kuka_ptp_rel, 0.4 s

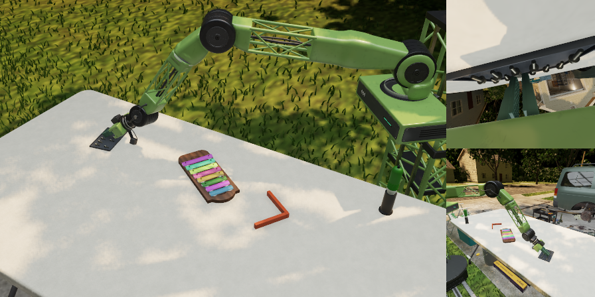R joints 13 78 68 -150 23 -20, 1189 -317 13, 73 -38 -57, 46 89 0, 8. Torso joints 791. Base. Camera 979 1360 1123, -14 -80 -59, -99 17 1

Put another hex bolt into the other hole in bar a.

PTP_REL {A1 -0.42, A2 -4.30, A3 4.97, A4 0.93, A5 -2.47, A6 2.84}
GRIP(0.1)
